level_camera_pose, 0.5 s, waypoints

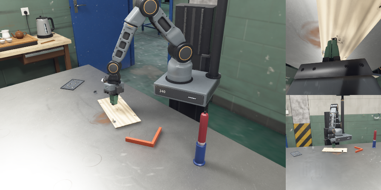R -165 656 1171, -7 98 -18, 70 17 69, 0. Base. Camera 1477, -1 47 88, 100 2 0
R459664543493598482570517569000 B500500500

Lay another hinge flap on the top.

R445663554488598483589518542000
